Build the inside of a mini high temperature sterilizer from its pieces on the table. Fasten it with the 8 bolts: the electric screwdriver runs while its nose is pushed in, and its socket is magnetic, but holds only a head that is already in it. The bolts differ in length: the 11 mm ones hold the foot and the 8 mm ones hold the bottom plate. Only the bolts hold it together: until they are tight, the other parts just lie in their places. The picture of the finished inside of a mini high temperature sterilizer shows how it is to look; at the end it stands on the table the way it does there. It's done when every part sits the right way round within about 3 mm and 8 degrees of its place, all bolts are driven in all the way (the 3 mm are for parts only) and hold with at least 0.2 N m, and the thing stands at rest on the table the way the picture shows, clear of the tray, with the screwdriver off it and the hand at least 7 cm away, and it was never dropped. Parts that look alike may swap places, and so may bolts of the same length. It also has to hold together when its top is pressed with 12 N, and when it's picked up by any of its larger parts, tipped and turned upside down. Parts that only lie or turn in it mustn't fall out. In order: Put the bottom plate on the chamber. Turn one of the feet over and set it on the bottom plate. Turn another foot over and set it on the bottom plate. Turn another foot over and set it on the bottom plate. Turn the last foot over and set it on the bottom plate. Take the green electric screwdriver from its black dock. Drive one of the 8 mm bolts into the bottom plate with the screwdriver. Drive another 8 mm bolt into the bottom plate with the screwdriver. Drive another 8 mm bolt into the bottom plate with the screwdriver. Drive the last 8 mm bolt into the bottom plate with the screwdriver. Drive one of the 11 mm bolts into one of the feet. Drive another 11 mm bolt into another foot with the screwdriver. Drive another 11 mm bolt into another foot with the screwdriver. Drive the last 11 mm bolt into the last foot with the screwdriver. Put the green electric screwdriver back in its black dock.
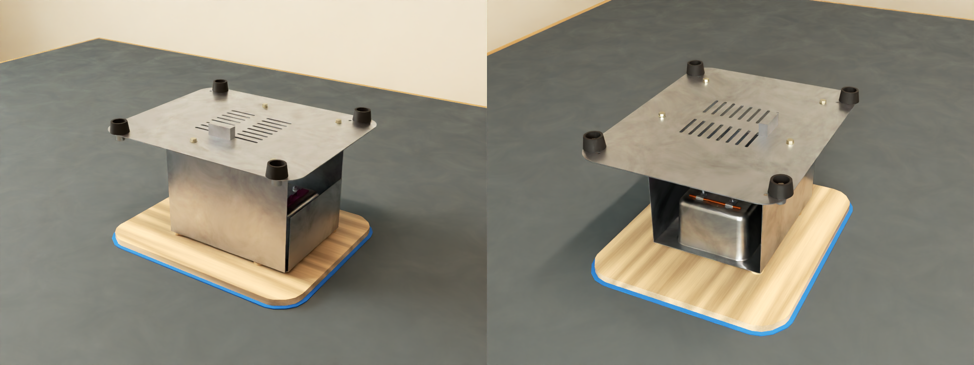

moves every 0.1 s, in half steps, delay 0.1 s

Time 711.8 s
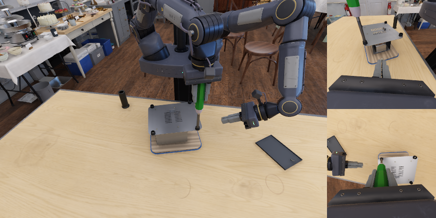C541 R524595365500600500401500489027e487524434 L550633376414545522527504596002e603541408

R497506505 L493494504511496501500
hold
R499508504
hold
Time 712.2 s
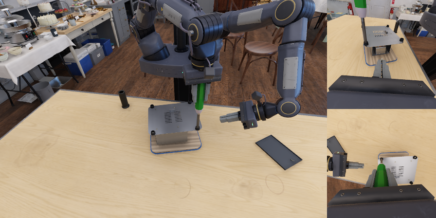C541 R524595365500600499401500489027e487523434 L549632376413544523525500597002e602542407

hold
hold
hold
R499508502
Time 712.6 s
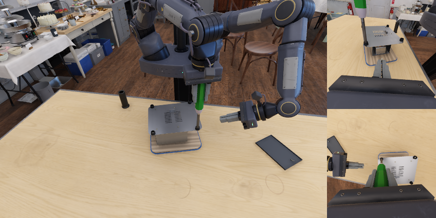C541 R524596365499600499401499489027e487523434 L549632376413544523525500597002e602542407

hold
hold
hold
hold
